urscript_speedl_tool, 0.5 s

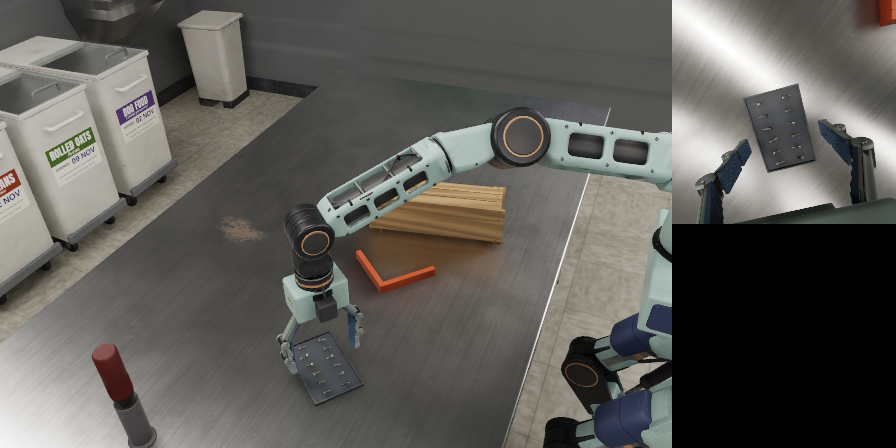R -74 819 716, 1 100 0, 90 -1 43, 112. Base. Camera 859, -4 59 80, 100 6 0

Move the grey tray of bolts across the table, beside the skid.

speedl(in_tool([0.000, -0.001, 0.015, 0.00, -0.01, 0.01]), a=5)
rq_move(48)
set_base([0.000, 0.000, 0.000])
